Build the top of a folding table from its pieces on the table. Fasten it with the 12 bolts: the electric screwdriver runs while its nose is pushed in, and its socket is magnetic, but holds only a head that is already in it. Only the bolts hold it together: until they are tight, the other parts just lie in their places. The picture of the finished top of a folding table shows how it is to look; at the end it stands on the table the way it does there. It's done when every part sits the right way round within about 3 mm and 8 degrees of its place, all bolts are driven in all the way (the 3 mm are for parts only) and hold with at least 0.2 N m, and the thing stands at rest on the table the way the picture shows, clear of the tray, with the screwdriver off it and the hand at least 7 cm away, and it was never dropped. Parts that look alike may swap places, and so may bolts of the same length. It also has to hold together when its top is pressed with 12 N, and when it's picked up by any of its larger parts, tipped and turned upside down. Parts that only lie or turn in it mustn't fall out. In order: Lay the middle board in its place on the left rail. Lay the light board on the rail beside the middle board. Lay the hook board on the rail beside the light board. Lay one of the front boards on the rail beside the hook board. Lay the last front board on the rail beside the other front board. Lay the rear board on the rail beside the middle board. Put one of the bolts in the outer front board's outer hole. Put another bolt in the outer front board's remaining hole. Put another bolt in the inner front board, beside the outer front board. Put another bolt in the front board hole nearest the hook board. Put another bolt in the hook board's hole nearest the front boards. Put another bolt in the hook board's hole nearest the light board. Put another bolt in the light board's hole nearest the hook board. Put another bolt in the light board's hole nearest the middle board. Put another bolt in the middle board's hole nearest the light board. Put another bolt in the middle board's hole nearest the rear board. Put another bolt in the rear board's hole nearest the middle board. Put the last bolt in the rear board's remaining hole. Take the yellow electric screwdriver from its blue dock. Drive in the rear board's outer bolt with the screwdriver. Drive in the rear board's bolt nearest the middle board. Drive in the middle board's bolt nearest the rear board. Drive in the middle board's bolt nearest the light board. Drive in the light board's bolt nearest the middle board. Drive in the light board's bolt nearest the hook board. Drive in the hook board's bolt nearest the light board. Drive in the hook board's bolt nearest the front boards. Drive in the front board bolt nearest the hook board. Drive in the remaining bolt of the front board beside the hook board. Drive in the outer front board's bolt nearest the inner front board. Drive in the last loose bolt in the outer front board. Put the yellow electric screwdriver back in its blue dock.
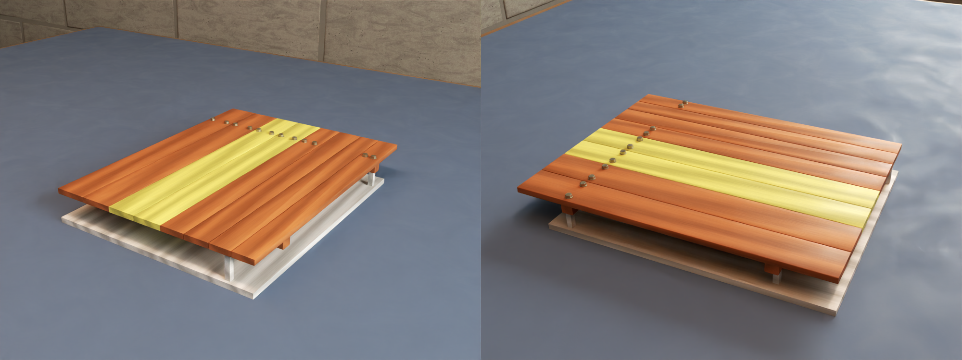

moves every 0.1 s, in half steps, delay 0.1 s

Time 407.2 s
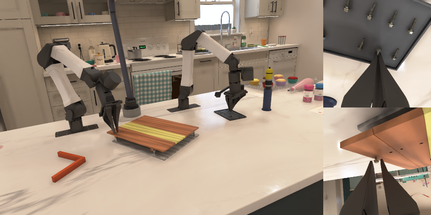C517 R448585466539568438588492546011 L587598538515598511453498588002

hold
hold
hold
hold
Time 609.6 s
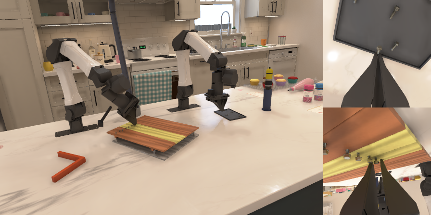C517 R466586488566570527461501592011 L571593526497600500553501415002

L432488480508452518500
L426488480511448520500
L423486481516446520500
L420484484518446518500
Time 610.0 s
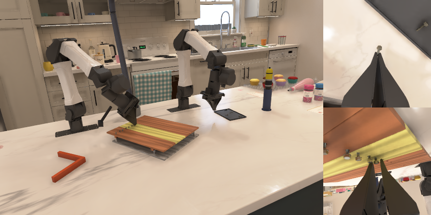C517 R466586488566570527461501592011 L559590523485599502576513436002

L418482488521448517500
L418478490524448514500
L418474490527448513500
L417470491530448512500
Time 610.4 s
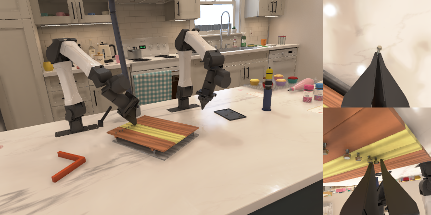C517 R465586488566570527461501592011 L543587520472596507591529471002

L417468491532450511500
L418468490533450509500
R502498501 L421468487534452506500
R502492501 L423468487537454505500
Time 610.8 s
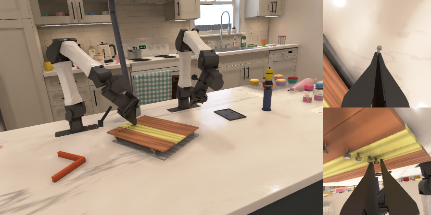C517 R466586488566570527461501592011 L527581518461591515592538511002

R506482500499502497500 L424468486539454505500
R518470499498506495500 L430474486539454505500
R533462499497512492500 L440482484536452506500
R550460504496518490500 L454494481533450509500
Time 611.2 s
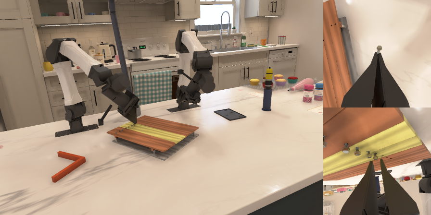C517 R467584488567570526462502593011 L512575515452584523581533549002

R564460512497524486500 L469504476530448512500
R577454523502528479500 L474512474529448514500
R584446533506528474500 L479514472528448516500
R582444543510526472500 L484512470527448518500
